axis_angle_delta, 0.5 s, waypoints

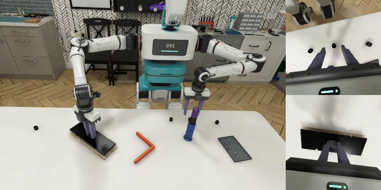R 511 -420 51, 0 0 -100, 61 79 0, 25. L 358 133 62, 0 0 -100, 7 100 0, 62. Base. Camera 1098 -203 718, -81 5 -58, 3 100 4

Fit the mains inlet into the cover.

right position: 0.0 -0.1 -0.5; rotation: -0.96 -0.03 -0.27 0.1; gripper: 0.0
left position: 0.0 0.0 0.0; rotation: -0.78 -0.33 0.53 0.1
base: 0.0 0.0 0.0
